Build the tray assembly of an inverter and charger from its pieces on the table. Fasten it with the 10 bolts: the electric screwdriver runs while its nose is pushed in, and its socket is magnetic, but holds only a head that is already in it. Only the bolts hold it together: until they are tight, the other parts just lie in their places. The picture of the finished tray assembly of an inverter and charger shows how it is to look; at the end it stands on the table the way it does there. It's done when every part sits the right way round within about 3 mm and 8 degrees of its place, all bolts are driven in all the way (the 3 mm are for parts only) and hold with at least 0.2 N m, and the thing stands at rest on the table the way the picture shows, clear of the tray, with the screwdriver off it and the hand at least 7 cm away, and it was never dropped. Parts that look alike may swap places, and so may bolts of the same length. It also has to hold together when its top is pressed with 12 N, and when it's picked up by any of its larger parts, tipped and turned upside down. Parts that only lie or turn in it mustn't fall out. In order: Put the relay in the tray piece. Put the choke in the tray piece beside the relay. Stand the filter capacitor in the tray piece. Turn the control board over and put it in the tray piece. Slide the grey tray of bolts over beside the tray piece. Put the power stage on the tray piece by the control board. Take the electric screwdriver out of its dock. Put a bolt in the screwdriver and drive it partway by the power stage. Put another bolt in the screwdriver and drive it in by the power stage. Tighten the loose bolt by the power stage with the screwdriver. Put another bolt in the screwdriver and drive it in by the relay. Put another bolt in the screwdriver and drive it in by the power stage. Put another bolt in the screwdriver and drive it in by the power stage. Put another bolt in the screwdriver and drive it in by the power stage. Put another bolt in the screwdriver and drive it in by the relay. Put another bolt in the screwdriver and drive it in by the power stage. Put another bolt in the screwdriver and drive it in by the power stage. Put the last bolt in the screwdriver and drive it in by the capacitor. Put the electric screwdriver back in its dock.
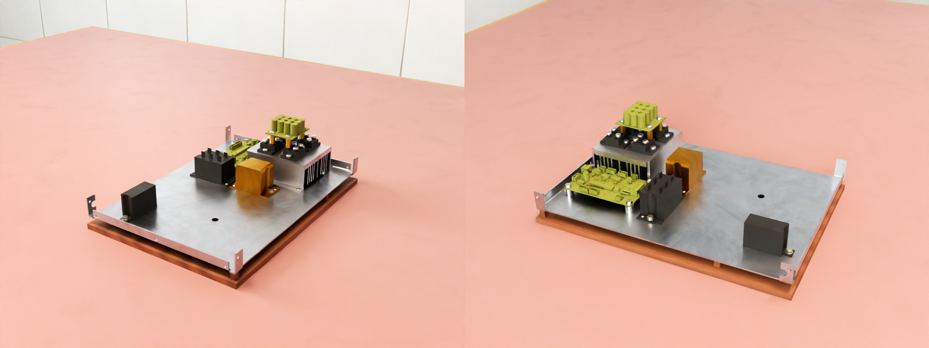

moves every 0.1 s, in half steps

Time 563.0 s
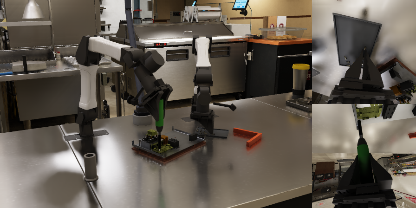C515 R504593554556570456562500578031 L559635613494600503470501405006

L511514491
L508516494
L506518500
L507518504
L506518508
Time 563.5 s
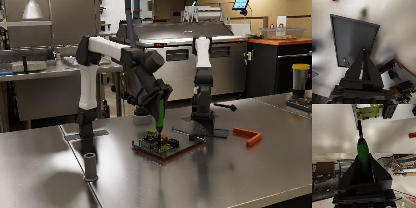C515 R504593554556570456562500578031 L560636612494600502470500405006

hold
L505514504501502496500
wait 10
R525478486
hold
hold
hold
hold
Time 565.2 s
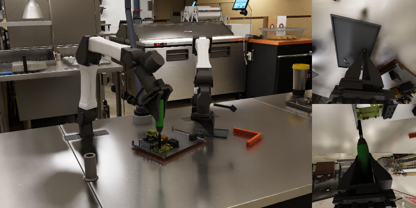C515 R504593554556570456562500578031 L559636612494600502470500405006

hold
hold
hold
hold
hold
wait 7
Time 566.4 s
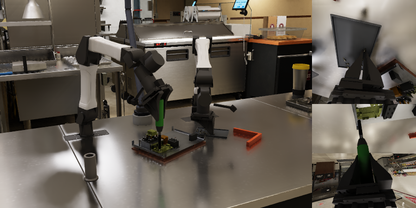C515 R504593554556570456562500578031 L559636612494600502469500405006

hold
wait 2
L507514504501502496494
R525480484
R526480480
R525482478
